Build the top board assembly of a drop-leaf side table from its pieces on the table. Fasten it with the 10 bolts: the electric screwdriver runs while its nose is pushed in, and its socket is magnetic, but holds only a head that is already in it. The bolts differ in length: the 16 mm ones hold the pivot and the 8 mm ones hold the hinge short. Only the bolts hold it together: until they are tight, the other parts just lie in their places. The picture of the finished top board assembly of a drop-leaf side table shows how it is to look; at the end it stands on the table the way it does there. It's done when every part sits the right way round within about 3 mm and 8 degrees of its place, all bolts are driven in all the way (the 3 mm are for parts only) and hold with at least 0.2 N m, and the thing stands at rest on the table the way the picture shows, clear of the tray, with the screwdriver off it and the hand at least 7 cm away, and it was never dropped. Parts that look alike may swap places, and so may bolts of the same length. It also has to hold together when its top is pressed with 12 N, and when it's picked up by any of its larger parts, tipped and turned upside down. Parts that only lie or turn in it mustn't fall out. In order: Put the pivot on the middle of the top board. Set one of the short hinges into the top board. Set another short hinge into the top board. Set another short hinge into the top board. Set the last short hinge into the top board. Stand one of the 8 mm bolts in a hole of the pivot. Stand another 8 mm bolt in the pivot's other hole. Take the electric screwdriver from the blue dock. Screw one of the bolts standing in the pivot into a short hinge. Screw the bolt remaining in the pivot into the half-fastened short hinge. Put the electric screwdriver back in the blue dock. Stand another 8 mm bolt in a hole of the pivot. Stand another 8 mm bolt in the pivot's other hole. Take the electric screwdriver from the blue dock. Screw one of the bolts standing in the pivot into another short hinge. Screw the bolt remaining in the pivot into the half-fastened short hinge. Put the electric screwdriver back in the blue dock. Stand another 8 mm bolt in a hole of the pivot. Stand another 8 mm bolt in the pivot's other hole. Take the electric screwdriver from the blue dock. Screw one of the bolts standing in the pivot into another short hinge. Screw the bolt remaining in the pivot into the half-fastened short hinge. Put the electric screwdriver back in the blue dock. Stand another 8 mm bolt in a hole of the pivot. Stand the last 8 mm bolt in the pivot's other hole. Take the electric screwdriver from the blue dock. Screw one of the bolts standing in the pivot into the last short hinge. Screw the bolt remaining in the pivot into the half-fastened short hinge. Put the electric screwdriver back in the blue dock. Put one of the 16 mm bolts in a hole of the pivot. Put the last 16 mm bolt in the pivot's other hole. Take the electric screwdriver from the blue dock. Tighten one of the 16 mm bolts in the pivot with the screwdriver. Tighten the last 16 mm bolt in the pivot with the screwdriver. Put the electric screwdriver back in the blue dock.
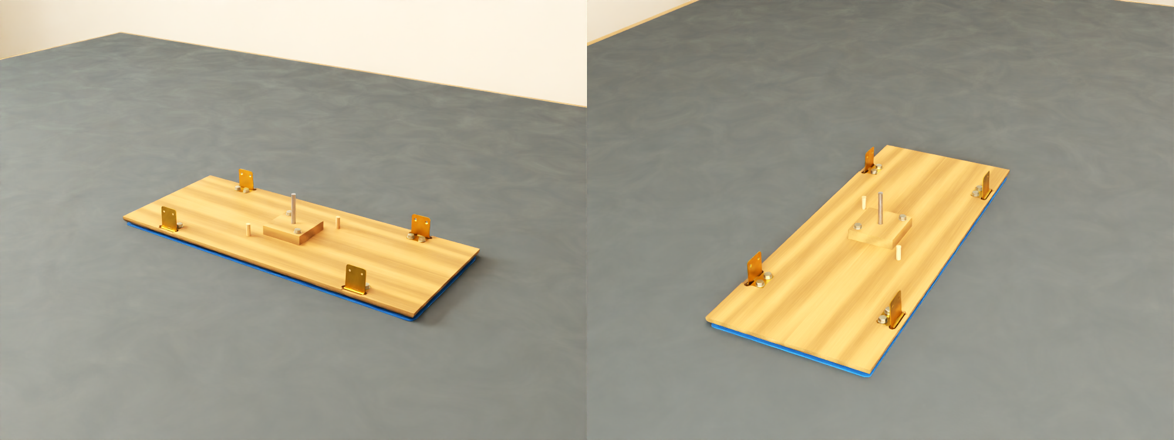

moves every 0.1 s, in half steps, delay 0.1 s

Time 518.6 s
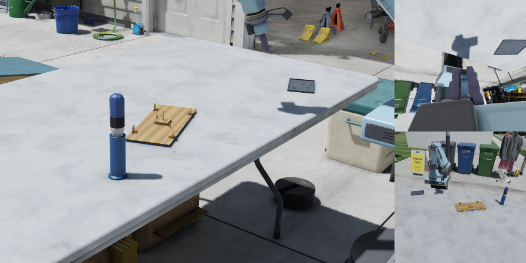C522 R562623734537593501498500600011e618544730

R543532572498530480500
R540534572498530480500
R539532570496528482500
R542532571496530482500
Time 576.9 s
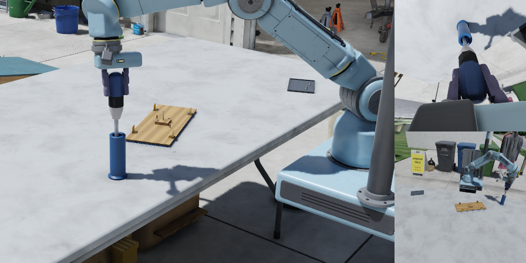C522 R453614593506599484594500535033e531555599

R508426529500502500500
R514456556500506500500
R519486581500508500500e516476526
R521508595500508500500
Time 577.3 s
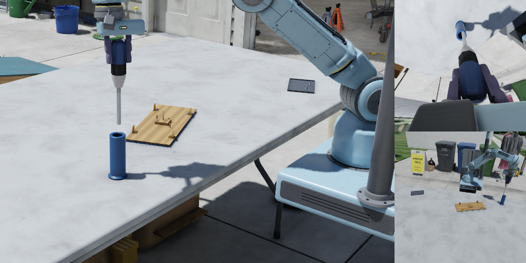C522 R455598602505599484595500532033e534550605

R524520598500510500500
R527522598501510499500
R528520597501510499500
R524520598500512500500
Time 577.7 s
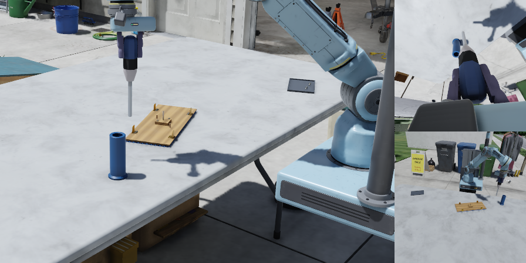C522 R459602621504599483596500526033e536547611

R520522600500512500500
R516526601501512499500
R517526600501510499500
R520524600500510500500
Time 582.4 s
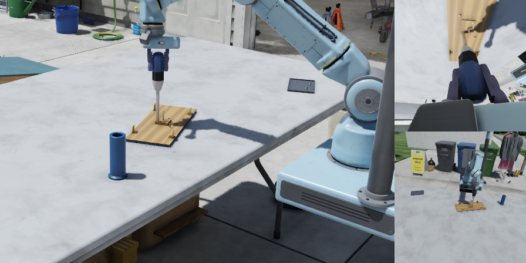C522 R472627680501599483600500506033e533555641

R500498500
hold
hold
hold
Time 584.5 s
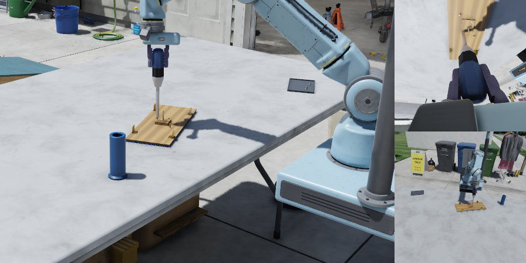C522 R472624680501599483600500506033e534554641

hold
hold
R500490500
R501466499
R506450492500504500500
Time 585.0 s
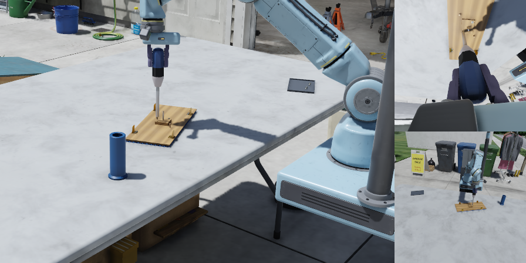C522 R472623680501599483600500506033e535554642

R514460468500516500500
R520478445500526500500
R524486438500534500500
R526492443499538499500
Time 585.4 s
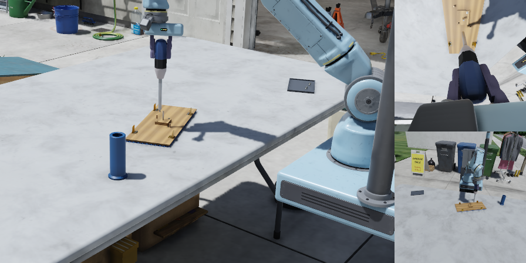C522 R474615674499599483600500495033e539547636

R524498444499536499500
R524504444499532499500
R521514455500526500500
R514522471500520500500
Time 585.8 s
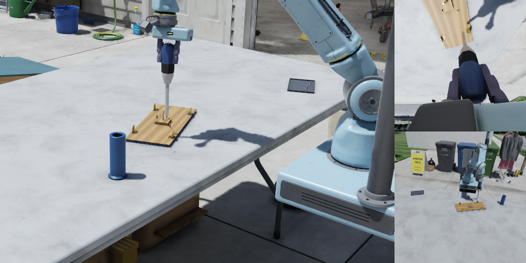C522 R481616660494598484594500466033e547538624

R508524482499512499500
R503520492499506499500
R501512499
hold
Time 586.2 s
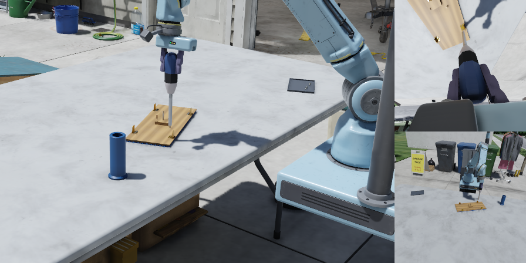C522 R482621657493598484591500458033e546538622

hold
hold
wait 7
R500502500
R500508500
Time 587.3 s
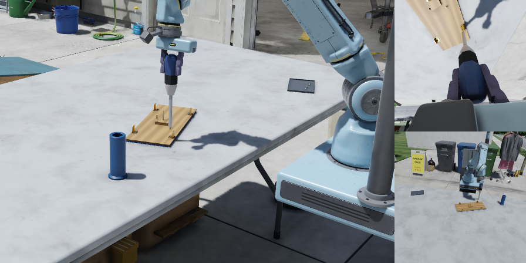C522 R482621657493598484591500458033e546538622

R499510499
R499508499
R499508499
R500510500
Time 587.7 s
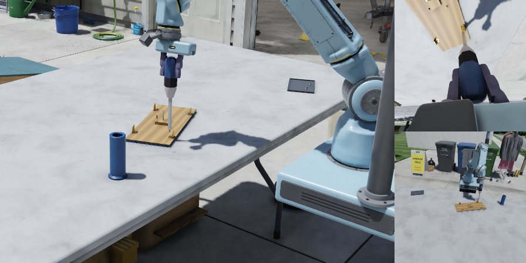C522 R482623657493598484591500458033e545539622

R500510500
R500508500
R500506500
R500504500
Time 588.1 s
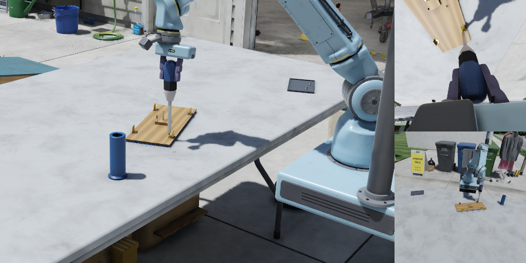C522 R481626657493598484591500458033e544539622

R500502500
hold
hold
hold
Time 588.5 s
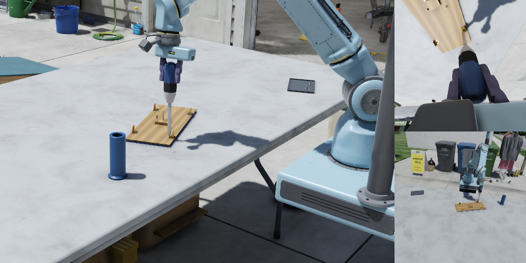C522 R481626657493598484591500458033e544540622

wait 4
R501500499
R503504500
R503506500
R501506499
R501504499
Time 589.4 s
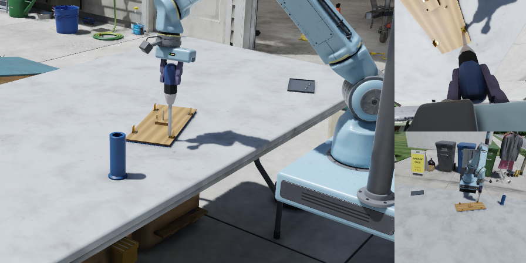C522 R482628657493598484591500458033e544540622

hold
R501500501
hold
R500500500
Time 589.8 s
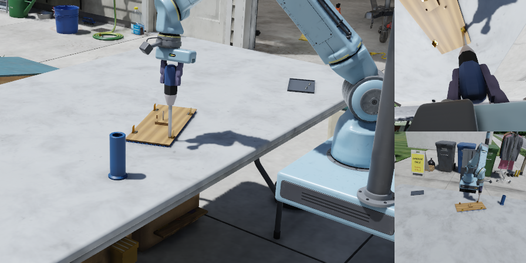C522 R482628657493598483591500458033e544540622

hold
hold
R501500501
hold
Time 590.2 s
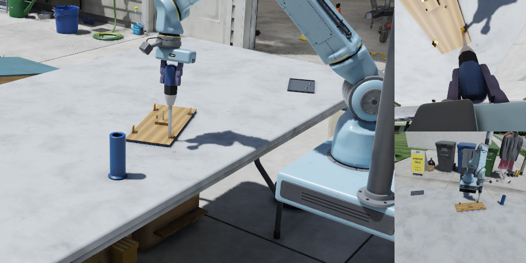C522 R482628657493598484591500458033e544540622

R499500501
hold
R499500499
hold
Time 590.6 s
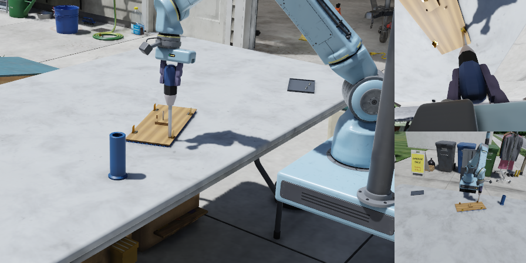C522 R482628657493598483591499458033e543540623

R500500497
hold
R501500499
hold
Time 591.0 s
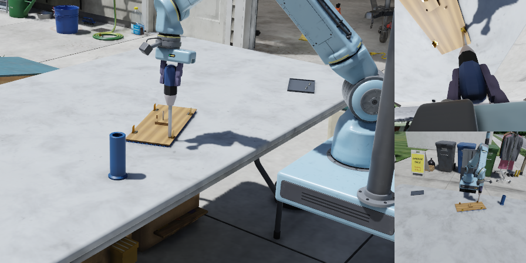C522 R482628657493598484591500458033e543540622

R503500500
R501500501
hold
hold
R500500500
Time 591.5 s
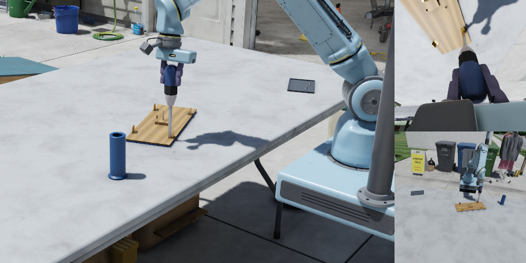C522 R482628657493598484591500458033e544540622

hold
hold
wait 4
Re512492524
hold
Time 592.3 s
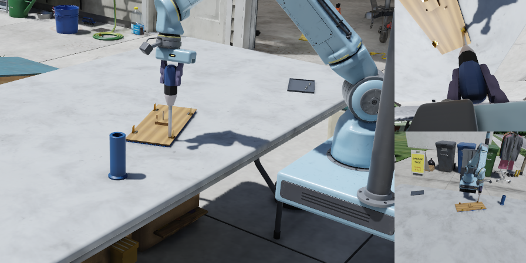C522 R482628657493598484591500458033e545539624

R500500500
R499502499
R499506499
R500508500
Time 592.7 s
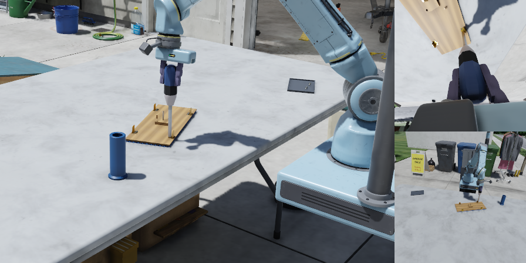C522 R482628657493598484591500458033e545539625

R500508500
hold
R500508500
hold
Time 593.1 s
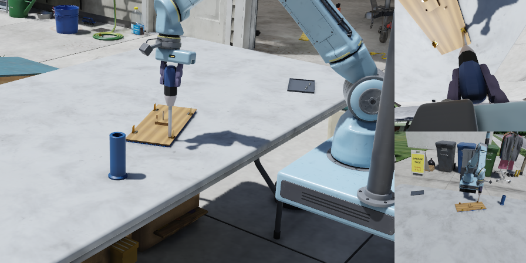C522 R482629657493598484591500458033e545539626

R500508500
hold
R500508500
hold
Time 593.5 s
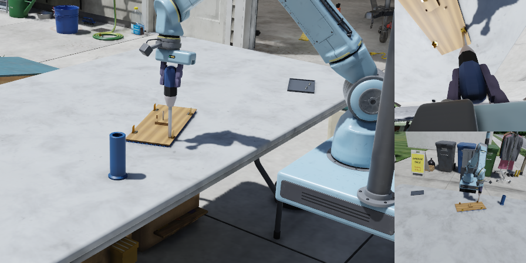C522 R482629657493598484591500458033e545539626

R500508500
hold
R501510499
hold
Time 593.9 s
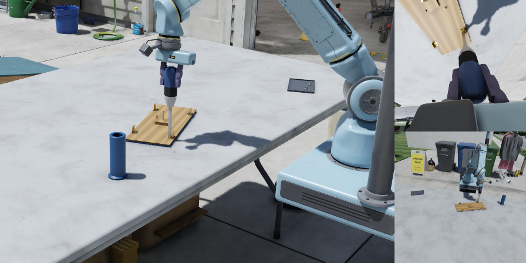C522 R482629657493598484591500458033e544539626

hold
R499508499
hold
hold
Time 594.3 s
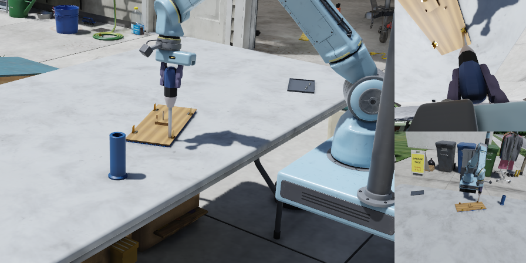C522 R482630657493598484591500458033e544539626

R500508500
R500510500
hold
hold
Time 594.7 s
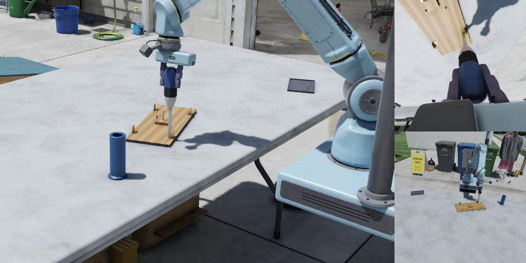C522 R482630657493598484591500458033e544540626

hold
hold
hold
hold
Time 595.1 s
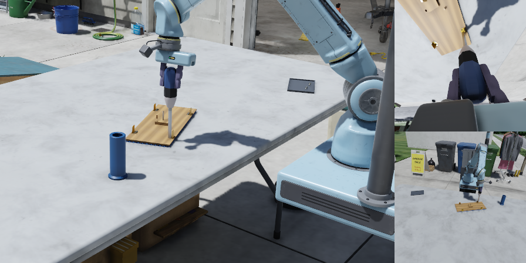C522 R482630657493598484591500458033e544540626

hold
R500510500
hold
hold
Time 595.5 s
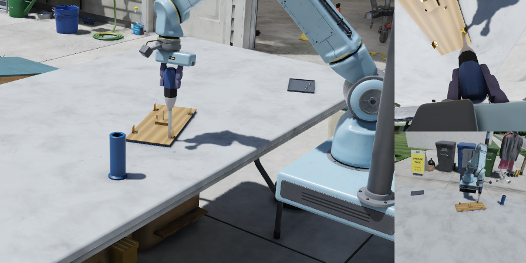C522 R482630657493598484591500459033e544540626

hold
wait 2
Re507498519
hold
hold
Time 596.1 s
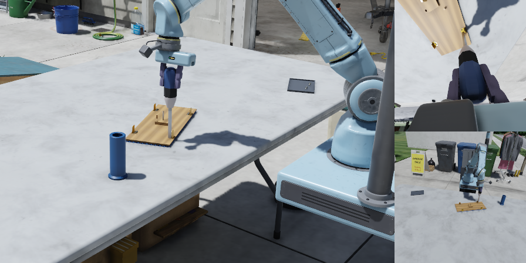C522 R482630657493598484591499458033e545539627

hold
R500508500
R500492500
R500470500
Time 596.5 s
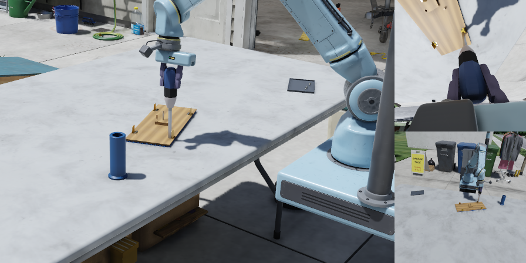C522 R482629657493598484591499458033e546539628

R498444507500498500500
R497422517500494500500
R497438544500492500500
R498466571500490500500
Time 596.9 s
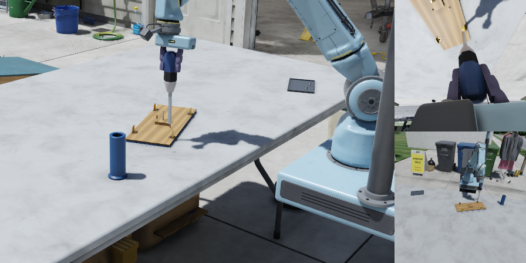C522 R481616661494598484592499462033e549537630

R498488582500488500500
R501500576500486500500
R500504566500488500500
R497502564500492500500
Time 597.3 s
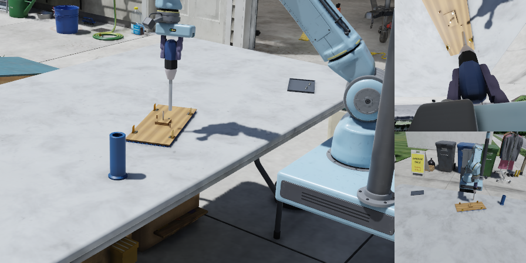C522 R481615676495598483595499470033e546540637

R497502552500494500500
R500506544501494501500
R499512528
R500514514
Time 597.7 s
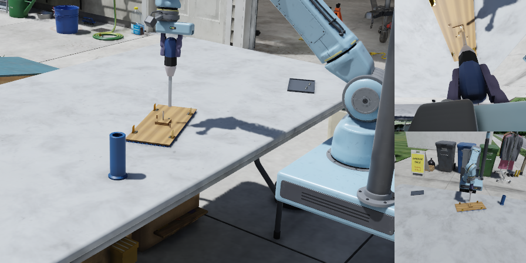C522 R480617688496598483597500475033e543546646

R498512504
hold
hold
hold
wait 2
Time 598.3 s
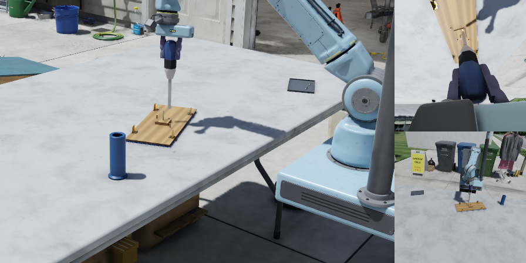C522 R480619688496598483597500474033e543547647

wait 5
R501502499
R501508499
R500512497
R499512499
R499512499
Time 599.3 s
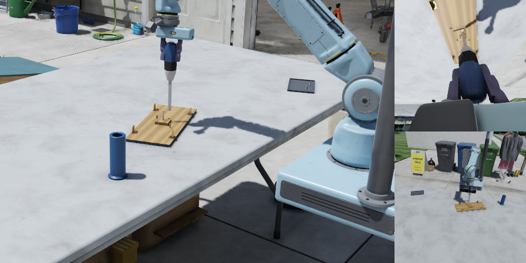C522 R480621688496598483597500474033e542547646

R501512499
R500512497
R500512497
R500512497
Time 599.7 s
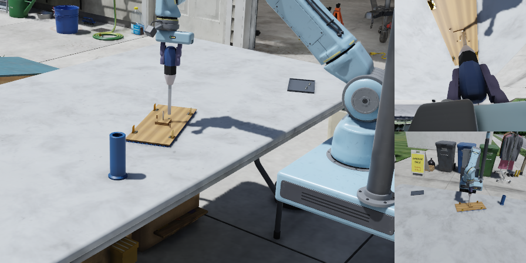C522 R480624687495598483597500474033e542548647

R501510499
R500512500
R499512499
R500498500
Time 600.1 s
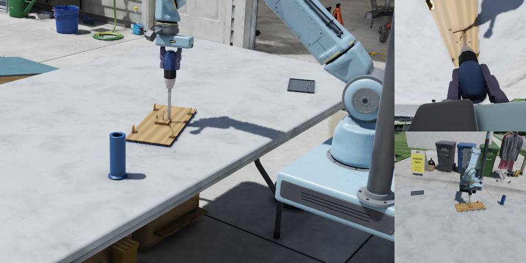C522 R480627687495598483597500474033e541548647

hold
hold
hold
hold
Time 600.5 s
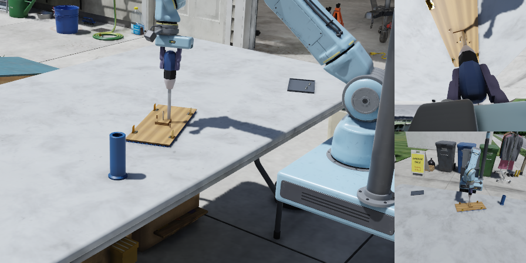C522 R480627687496598483597500474033e541549647

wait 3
R500502500
R500508500
R500512500
R500514500
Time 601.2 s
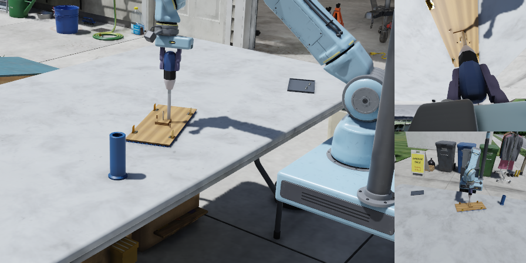C522 R480627687495598483597500474033e541549647

R500498500
hold
hold
hold
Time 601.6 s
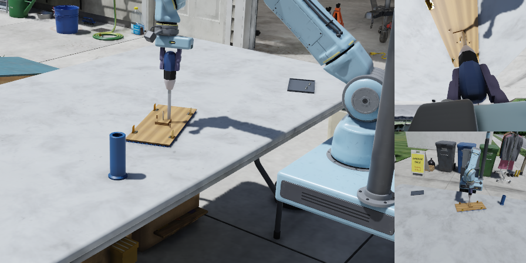C522 R480627687496598483597500474033e541549647

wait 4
R499496501
R499492501
R500486500
R500482500
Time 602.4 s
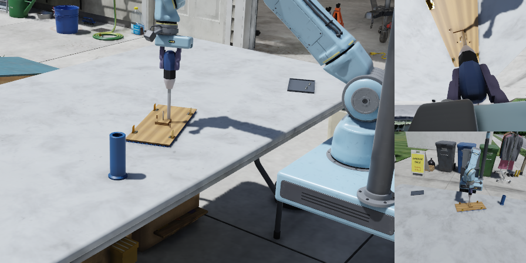C522 R480626687496598483597500474033e541548647

R500484500
R500488500
hold
hold
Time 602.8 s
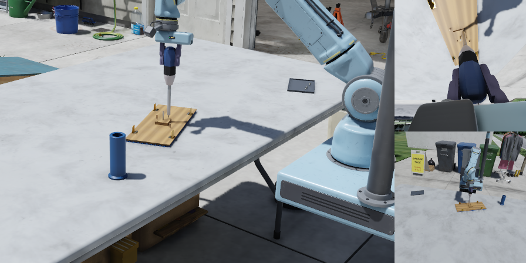C522 R480623687496598483597500474033e542548646

hold
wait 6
R500488500
R500466500
R502452487500506500500
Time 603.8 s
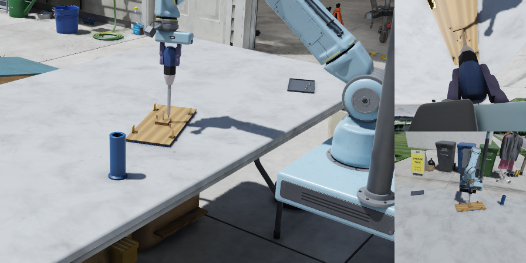C522 R480622687496598483597500474033e542547646

R504462460500518500500
R505478438500530500500
R509488434500536500500
R510492435499540499500
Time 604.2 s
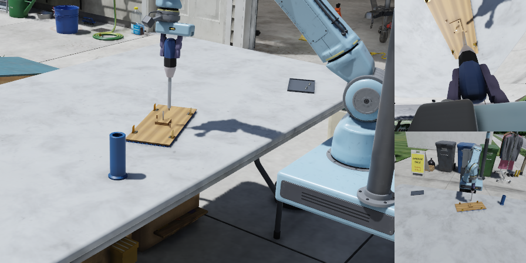C522 R480616680493598484593500462033e546542640

R510494435499538499500
R509500439500534500500
R508512454500526500500
R508522468499520499500
